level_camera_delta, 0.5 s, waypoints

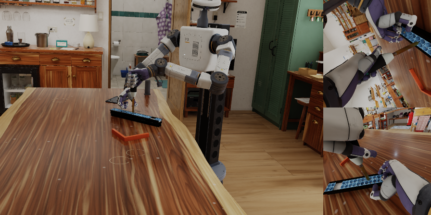R -147 517 1741, 44 70 -56, -79 0 -61, 21, tips 17 22 106, 17 72 107, 6 44 74, -10 40 66, -21 39 59. L -146 383 1665, -33 39 -86, 91 -11 -40, 0, tips 67 -95 78, 21 -32 80, 6 -27 66, -11 -25 58, -27 -27 53. Base. Camera 574, 1 28 96, 100 -5 0

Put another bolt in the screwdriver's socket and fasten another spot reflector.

R500500501500500500501t500500500i500500500m500500500l499500499 L500503501500500500500t498500502i500501495m500497495r500497496l500499499
